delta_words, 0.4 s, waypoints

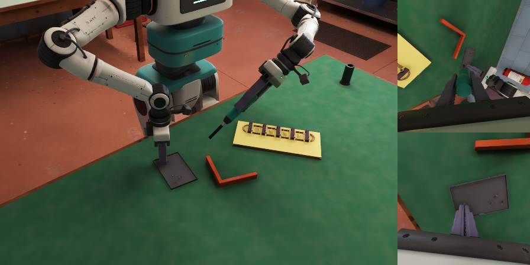R -110 839 880, 0 100 0, 13 0 -99, 2. L 145 655 939, -67 70 -24, -41 -61 -68, 35. Base. Camera 854, 1 63 78, 100 -1 0

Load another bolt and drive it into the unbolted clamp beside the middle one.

R right 6 up 14 near 1 tipaway 1 ccw 1 tipright 3 open 2 L left 15 near 5 tipaway 0 close 10
